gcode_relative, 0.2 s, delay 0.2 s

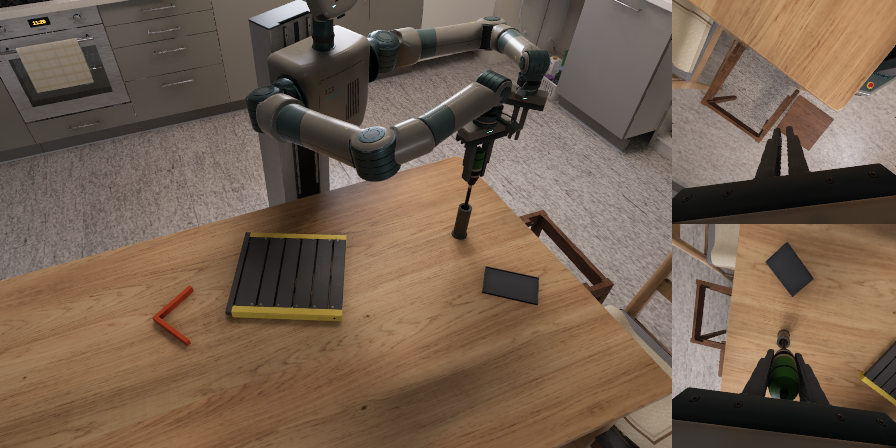R 575 61 244, 0 0 -100, -34 -94 0, 37. L 500 442 142, 0 0 -100, -94 -35 0, 10. Base. Camera 1065 -941 1114, -51 49 -71, 71 71 -2

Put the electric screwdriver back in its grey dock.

T1 G91 G1 X-1.0 Y-0.4 Z-29.5 A0.0 B0.0 C0.0 S26.7
